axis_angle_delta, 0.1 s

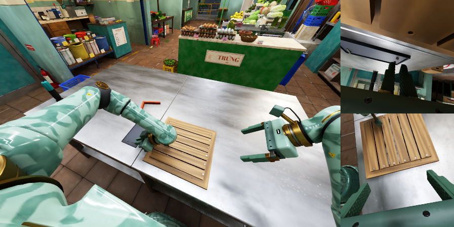R 461 -137 192, 1 59 -81, 100 -3 -1, 110. L 380 310 37, -11 78 -61, -99 -14 0, 10. Base. Head 23 46. Camera 162 32 563, 64 27 -72, 39 -92 0

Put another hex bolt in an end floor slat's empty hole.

right position: 0.0 0.0 0.0
left position: -0.2 1.6 -1.2; rotation: 0.00 0.01 1.00 3.0
base: 0.0 0.0 0.0
head: 0.1 -0.1
